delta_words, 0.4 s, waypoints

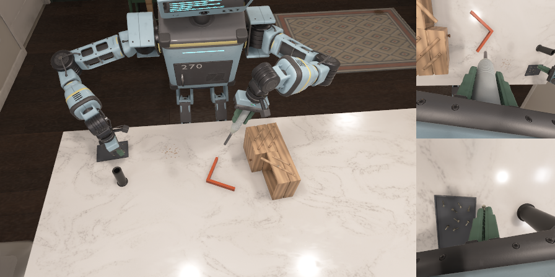R -400 1091 737, 20 98 1, 47 -8 -88, 2. L 111 828 703, -32 95 -4, -94 -32 -8, 32. Base. Camera 1166, -1 80 60, 100 1 0

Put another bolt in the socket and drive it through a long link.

R right 86 up 21 near 33 tipaway 3 cw 8 tipright 9 close 2 L left 86 down 14 away 46 tipnear 1 tipleft 10 close 31 B500500500
